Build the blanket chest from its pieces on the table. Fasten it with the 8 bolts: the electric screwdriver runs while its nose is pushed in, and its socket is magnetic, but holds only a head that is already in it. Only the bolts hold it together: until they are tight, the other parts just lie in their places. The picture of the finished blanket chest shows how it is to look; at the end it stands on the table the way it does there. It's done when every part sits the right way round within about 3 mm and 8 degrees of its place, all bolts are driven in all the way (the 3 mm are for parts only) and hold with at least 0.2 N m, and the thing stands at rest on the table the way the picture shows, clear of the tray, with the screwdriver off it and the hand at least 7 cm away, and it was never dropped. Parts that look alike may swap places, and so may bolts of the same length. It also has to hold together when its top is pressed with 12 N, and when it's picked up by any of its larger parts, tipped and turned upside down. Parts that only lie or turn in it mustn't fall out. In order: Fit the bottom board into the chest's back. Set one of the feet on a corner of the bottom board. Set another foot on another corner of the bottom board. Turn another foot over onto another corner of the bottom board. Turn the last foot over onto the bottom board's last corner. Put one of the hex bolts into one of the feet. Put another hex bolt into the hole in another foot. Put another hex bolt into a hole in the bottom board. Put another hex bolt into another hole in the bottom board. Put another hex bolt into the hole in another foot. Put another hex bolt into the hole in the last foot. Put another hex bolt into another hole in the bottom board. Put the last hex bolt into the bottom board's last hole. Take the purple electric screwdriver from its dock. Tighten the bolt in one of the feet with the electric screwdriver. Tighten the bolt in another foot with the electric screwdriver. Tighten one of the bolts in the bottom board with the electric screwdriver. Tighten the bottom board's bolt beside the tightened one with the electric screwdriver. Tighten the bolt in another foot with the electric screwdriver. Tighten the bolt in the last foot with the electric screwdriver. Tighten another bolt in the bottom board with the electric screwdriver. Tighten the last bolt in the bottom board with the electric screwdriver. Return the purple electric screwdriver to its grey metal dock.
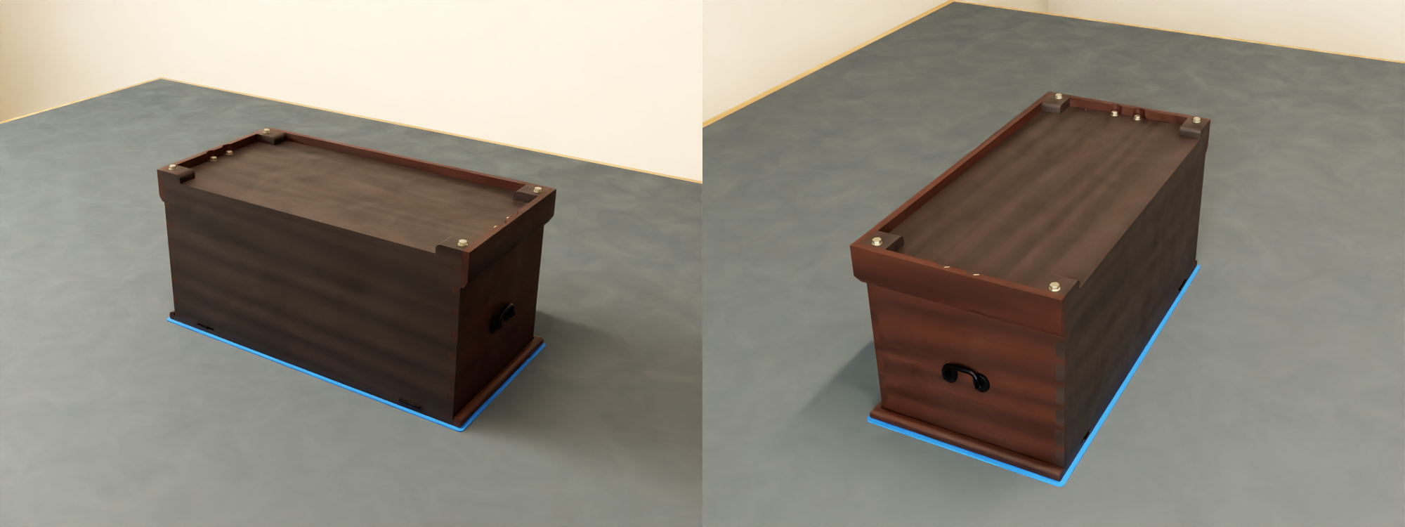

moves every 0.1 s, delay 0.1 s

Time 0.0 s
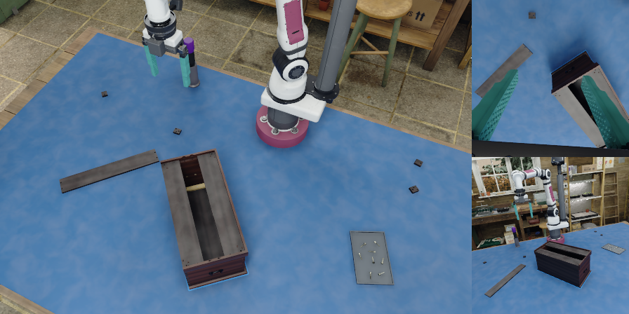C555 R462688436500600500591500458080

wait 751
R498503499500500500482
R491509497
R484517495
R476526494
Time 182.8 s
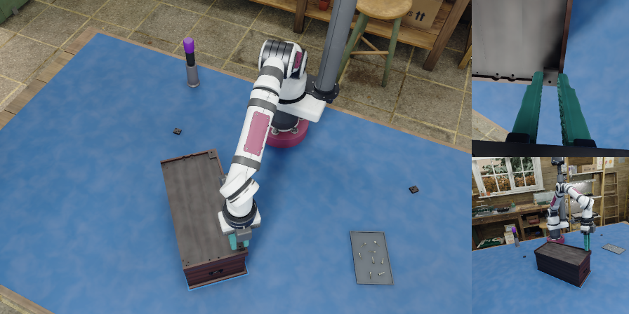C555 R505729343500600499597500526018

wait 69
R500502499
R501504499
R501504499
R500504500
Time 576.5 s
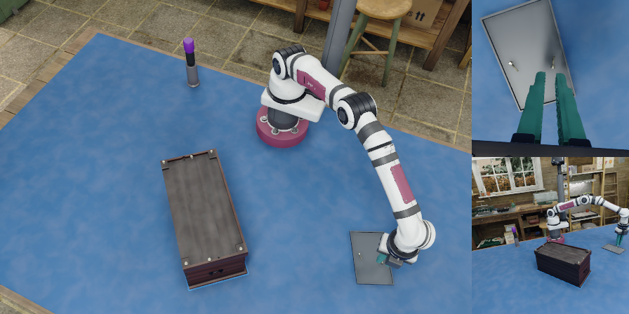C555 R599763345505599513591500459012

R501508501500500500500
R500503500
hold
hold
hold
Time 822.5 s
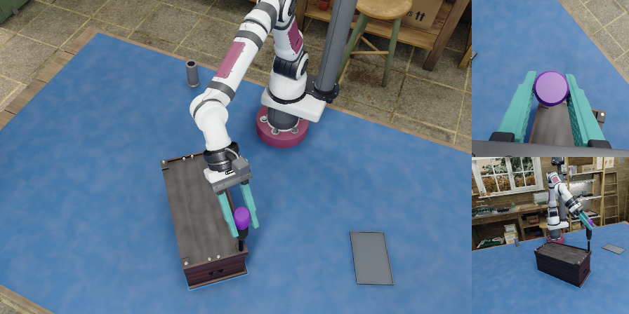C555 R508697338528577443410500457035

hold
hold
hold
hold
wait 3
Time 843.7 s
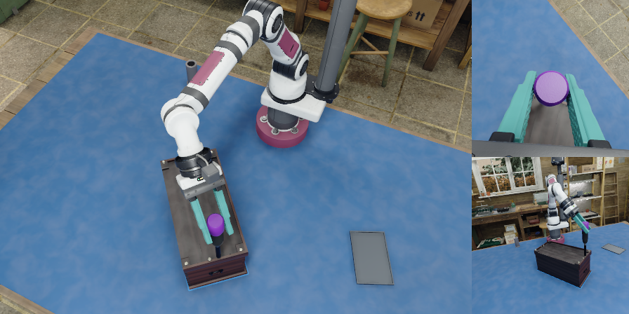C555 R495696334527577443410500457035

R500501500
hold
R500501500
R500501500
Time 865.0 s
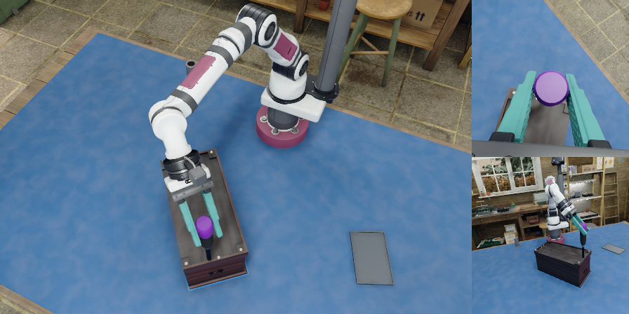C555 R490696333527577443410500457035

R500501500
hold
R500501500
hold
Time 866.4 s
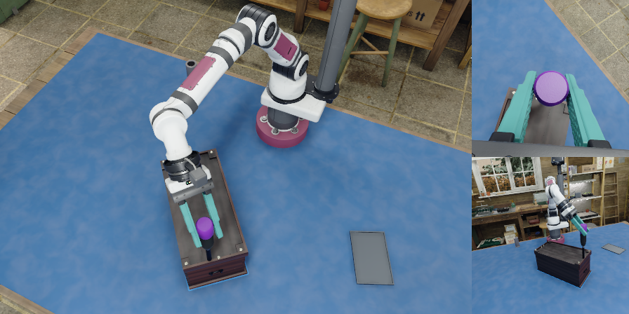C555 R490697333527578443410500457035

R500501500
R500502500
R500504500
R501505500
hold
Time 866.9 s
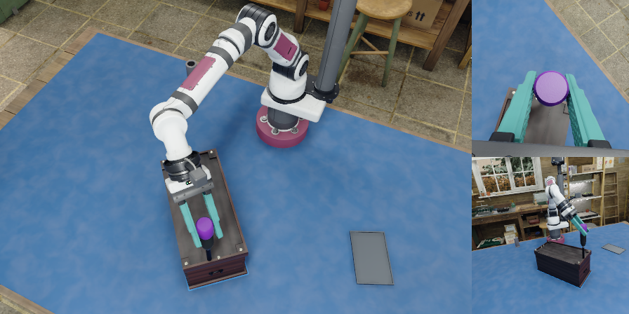C555 R490697333527577443410500457035

hold
hold
hold
R500504500
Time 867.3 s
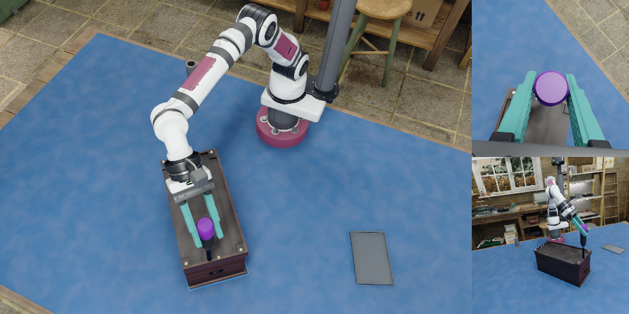C555 R490697333527577443410500457035

hold
hold
hold
R500504500
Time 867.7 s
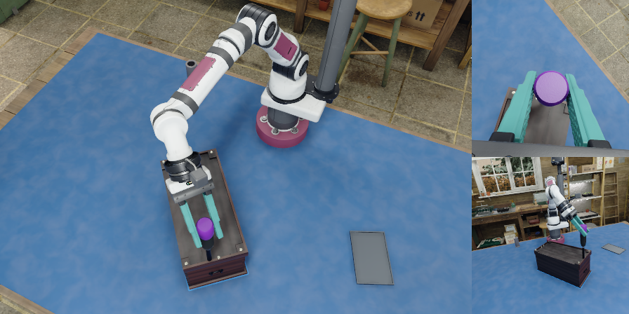C555 R490698333527577443410500457035

hold
hold
hold
R500504499
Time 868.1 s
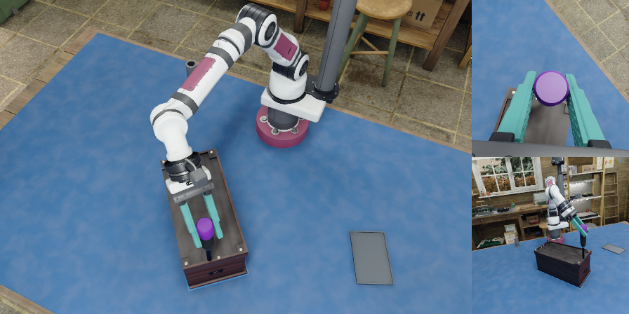C555 R490698333527577443410500457035

hold
hold
hold
R500504500
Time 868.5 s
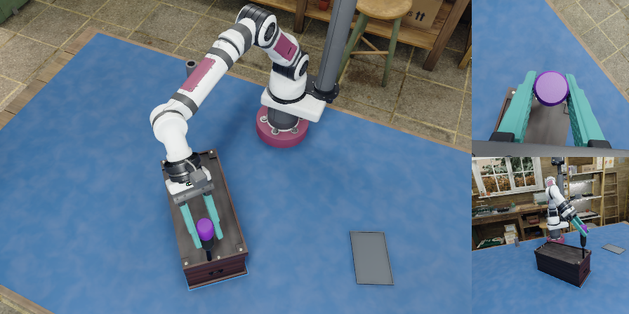C555 R490698333527577443410500457035

hold
hold
hold
hold
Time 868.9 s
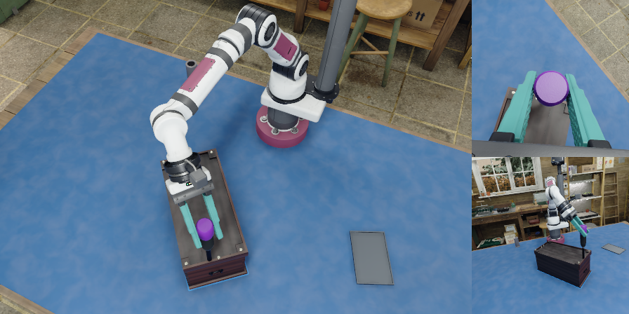C555 R490698333527577443410500457035

hold
hold
hold
R500504500
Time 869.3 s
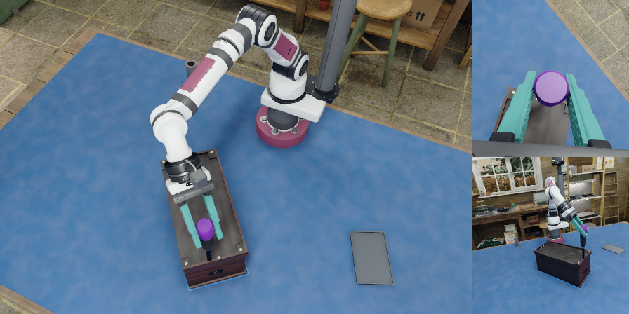C555 R490698333527577443410500457035

hold
hold
hold
hold
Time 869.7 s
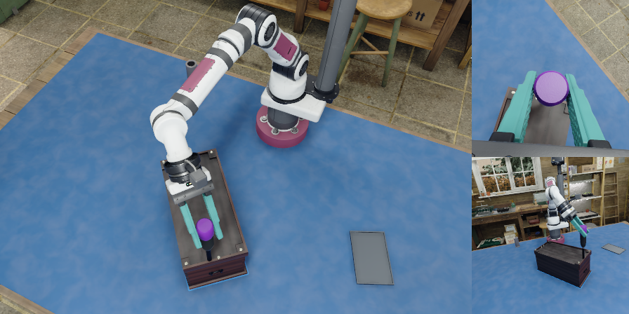C555 R490699333527577443410500457035

R500504500
hold
hold
hold
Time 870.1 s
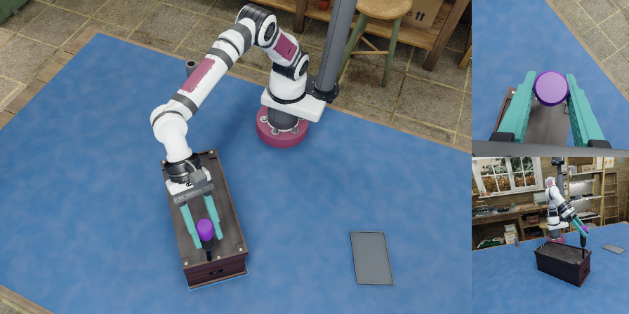C555 R490699333527577443410500457035

R500504499
hold
R500504500
hold
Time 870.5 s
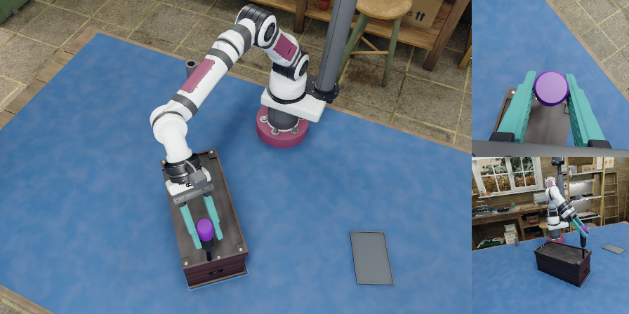C555 R490699333527577443410500457035

hold
hold
hold
hold
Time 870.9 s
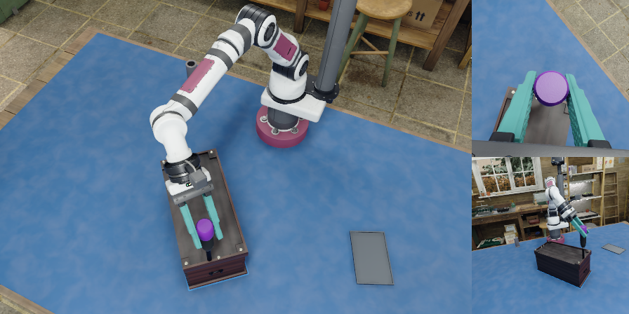C555 R490699333528577443410500457035

hold
hold
hold
hold
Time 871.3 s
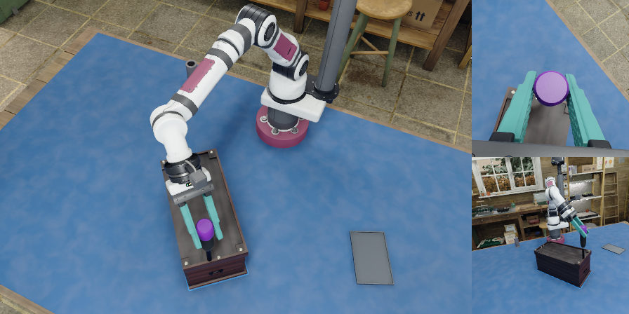C555 R490699333527577443410500457035

hold
hold
hold
hold
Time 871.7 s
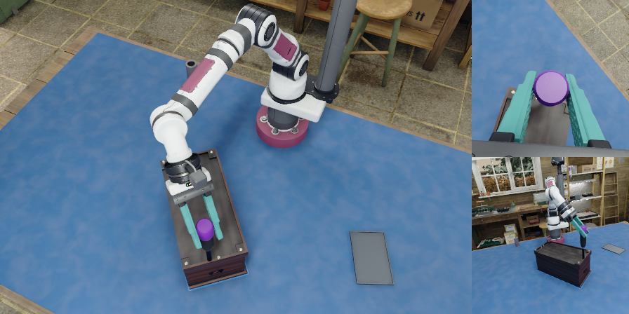C555 R490699333527577443410500457035

hold
hold
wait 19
R500501500
R500493500
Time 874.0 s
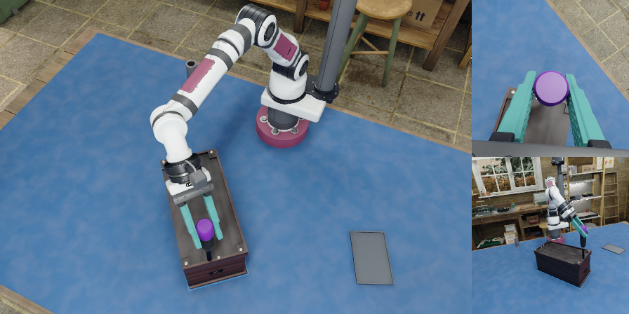C555 R490699333527577443410500457035

R498484500
R493476499
R486476497
R480484495
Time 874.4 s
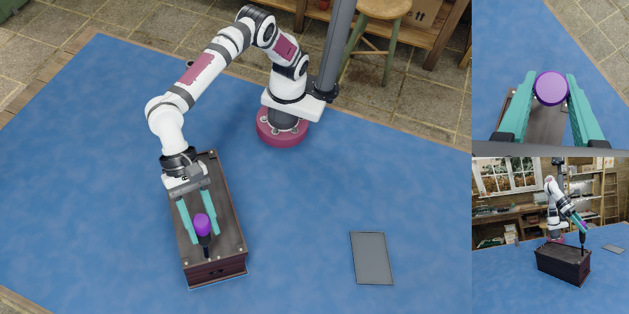C555 R487691332527578444410500457035

R476494494
R478501493
R482505494
R489506496
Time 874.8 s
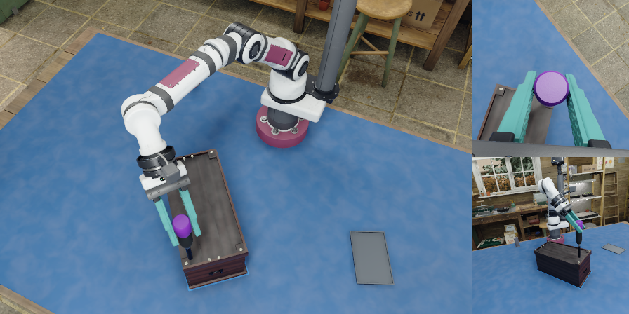C555 R478690330528578443410500457035

R495506498
hold
R500501500
hold
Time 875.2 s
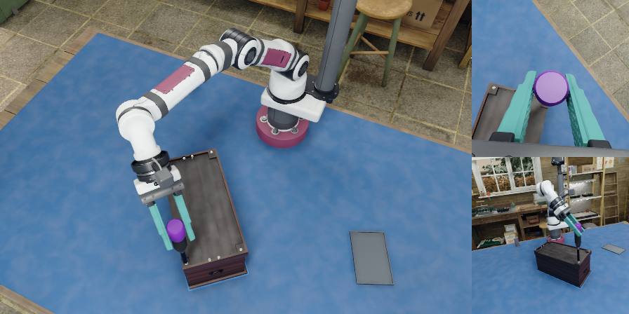C555 R476692329527577443410500457035

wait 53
R500501501
R501503501
R501503501
R501502500
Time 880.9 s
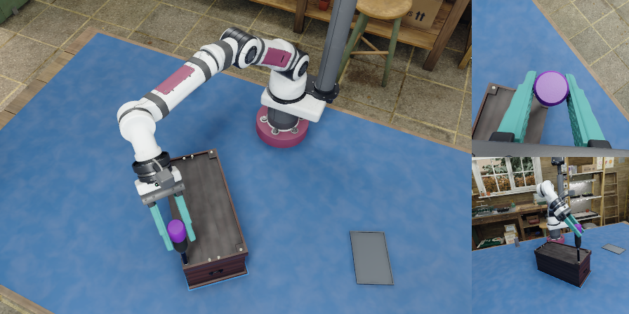C555 R477693329527577443410500457035

R500501500
R500501500
hold
hold
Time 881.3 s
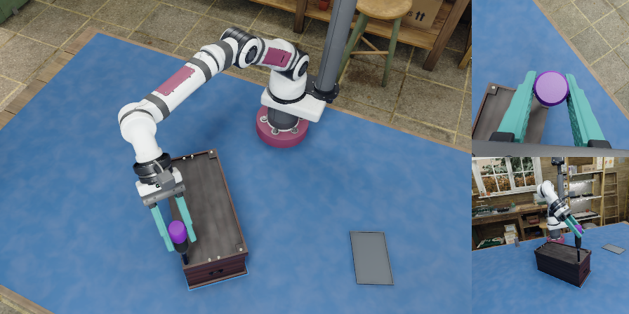C555 R477694329527577443410500457035

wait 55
R499500501
hold
R500500500
R501501500
hold
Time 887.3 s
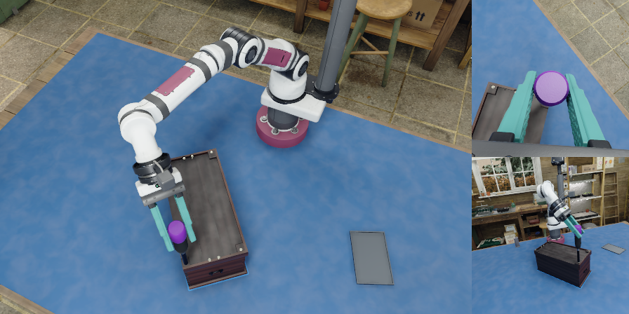C555 R477694329527577443410500457035

R500501501
hold
R499502500
R499502500
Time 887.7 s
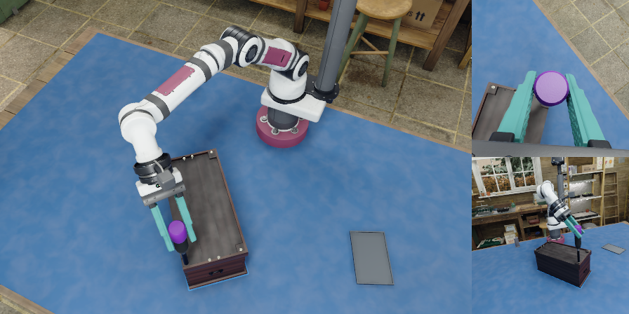C555 R477694329528577443410500457035

hold
hold
hold
hold
hold
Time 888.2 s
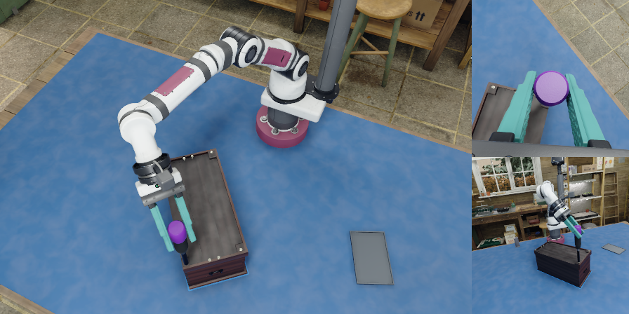C555 R477694329528577443410500457035

hold
hold
hold
hold
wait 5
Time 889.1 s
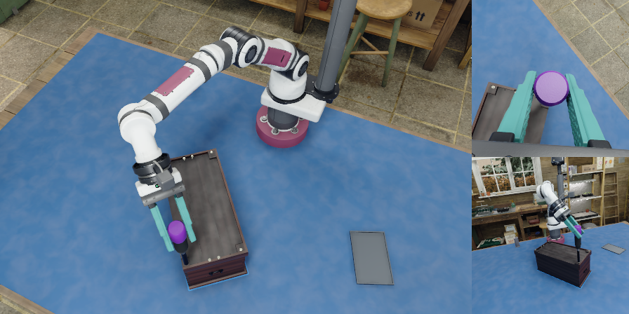C555 R477694329528577443410500457035

hold
hold
hold
hold
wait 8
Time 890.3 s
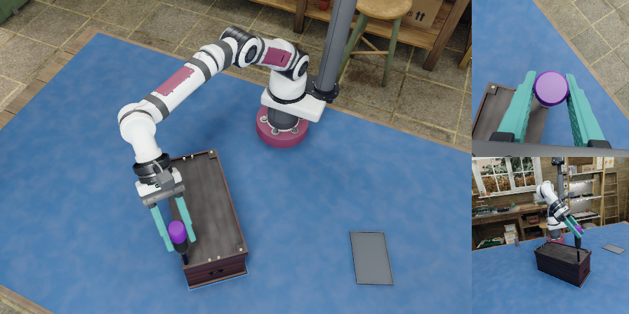C555 R477694329528577443410500457035

hold
hold
hold
hold
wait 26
